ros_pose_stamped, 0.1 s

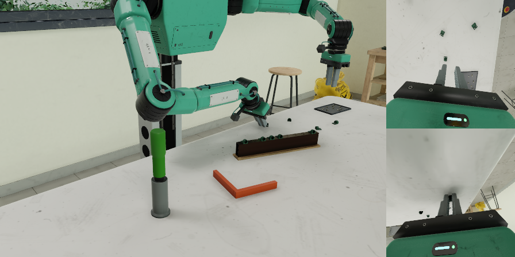R 368 156 21, -4 61 -79, -100 -5 0, 8. L 505 401 172, 0 0 -100, -94 35 0, 21. Base. Camera 1161 -896 500, -70 61 -36, 65 76 0
right_pose: {position: {x: 0.3684, y: 0.1559, z: 0.0207}, orientation: {x: -0.687, y: 0.651, z: 0.235, w: 0.221}}
right_gripper: {position: 0.0085}
left_pose: {position: {x: 0.5049, y: 0.4009, z: 0.1718}, orientation: {x: 0.571, y: -0.821, z: -0.001, w: 0.002}}
left_gripper: {position: 0.0210}
base: {forward: 0.0000, left: 0.0000, turn_left: 0.000}

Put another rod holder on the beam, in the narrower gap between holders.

right_pose: {position: {x: 0.3733, y: 0.1514, z: 0.0431}, orientation: {x: -0.715, y: 0.634, z: 0.219, w: 0.195}}
right_gripper: {position: 0.0003}
left_pose: {position: {x: 0.5049, y: 0.4008, z: 0.1719}, orientation: {x: 0.571, y: -0.821, z: -0.001, w: 0.002}}
base: {forward: -0.0001, left: 0.0002, turn_left: 0.000}
